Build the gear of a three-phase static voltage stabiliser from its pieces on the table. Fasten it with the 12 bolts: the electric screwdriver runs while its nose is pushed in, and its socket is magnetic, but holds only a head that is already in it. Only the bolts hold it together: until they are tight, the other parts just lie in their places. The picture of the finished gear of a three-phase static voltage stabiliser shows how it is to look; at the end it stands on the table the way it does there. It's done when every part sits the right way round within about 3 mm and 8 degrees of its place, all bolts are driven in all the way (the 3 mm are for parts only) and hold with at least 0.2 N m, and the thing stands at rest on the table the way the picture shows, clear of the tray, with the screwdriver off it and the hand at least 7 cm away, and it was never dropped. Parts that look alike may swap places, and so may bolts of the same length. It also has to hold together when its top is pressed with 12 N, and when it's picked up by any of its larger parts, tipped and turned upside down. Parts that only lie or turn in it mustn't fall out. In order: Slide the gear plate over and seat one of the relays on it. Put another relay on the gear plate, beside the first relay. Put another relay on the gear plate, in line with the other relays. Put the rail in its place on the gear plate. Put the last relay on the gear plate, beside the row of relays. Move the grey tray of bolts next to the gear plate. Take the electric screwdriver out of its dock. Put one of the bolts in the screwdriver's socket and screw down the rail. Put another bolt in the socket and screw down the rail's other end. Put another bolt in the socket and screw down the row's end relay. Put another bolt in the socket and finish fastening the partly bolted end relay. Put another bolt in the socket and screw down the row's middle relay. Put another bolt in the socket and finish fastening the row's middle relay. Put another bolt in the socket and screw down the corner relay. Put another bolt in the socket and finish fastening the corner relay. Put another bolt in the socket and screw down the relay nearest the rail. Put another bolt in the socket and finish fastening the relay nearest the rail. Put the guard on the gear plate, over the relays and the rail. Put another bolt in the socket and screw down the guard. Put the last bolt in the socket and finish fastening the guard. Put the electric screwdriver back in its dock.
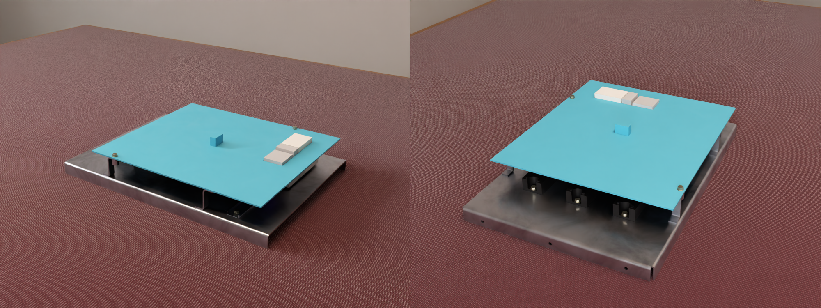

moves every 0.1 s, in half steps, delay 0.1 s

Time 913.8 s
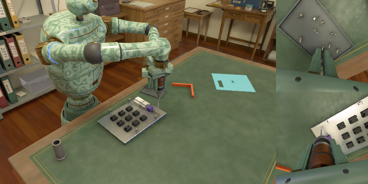C534 R529646467501600499412500453038e458589449 L522689537500600499400500497007e524617608

L500508500
L500508502
L500508502
L500506502
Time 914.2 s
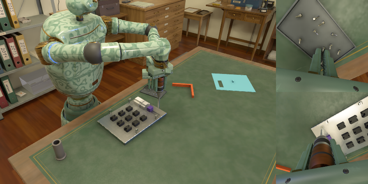C534 R529646467501600499412500453038e458589449 L522691537500600499400500498007e524618607

L500506502
hold
hold
L500500500500500500493
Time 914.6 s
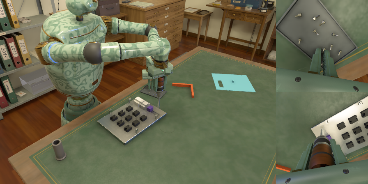C534 R529646467501600499412500453038e458589449 L522692537500600499400500498007e524618608

hold
hold
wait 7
L500498500
R496492506500498500500 L500492500
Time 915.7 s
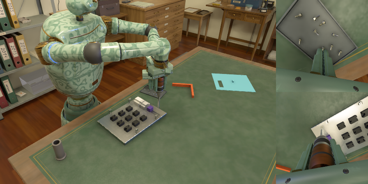C534 R529646467501600499412500453038e458589449 L522692537500600499400499498002e524618607

R491484513500496500500 L500482500
R479474536500488500500 L498466500
R467468562500478500500 L496452500498502502500
R460464575500474500500 L489452491483508507500
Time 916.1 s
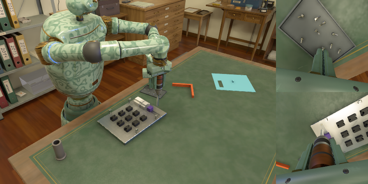C534 R526642472501600499415500447038e457585449 L523686536499600499400499498002e524614608

R455466581500472500500 L480462480469514516500
R451468582502470500500 L472468474456520521500
R449468580502470502500 L469470467448522524500
R447466580500470502500 L467472467444524524500
